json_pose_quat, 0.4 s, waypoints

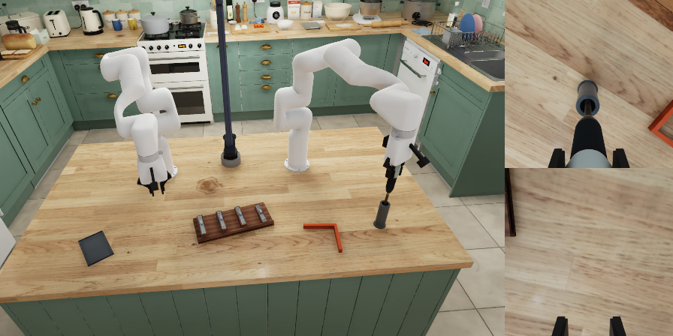R 380 -289 165, 1 0 -100, 24 -97 0, 30. L 499 591 274, 4 2 -100, 53 -85 1, 34. Camera 1444 44 1028, -80 4 -60, 7 100 -3
{"right": {"position": [0.380, -0.289, 0.165], "rotation": [0.002, 0.993, 0.119, 0.004], "gripper": 0.030}, "left": {"position": [0.499, 0.591, 0.274], "rotation": [0.002, -0.961, -0.275, -0.023], "gripper": 0.034}}

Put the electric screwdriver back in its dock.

{"right": {"position": [0.379, -0.289, 0.166]}, "left": {"position": [0.498, 0.591, 0.220], "rotation": [0.006, -0.961, -0.275, -0.028], "gripper": 0.000}}
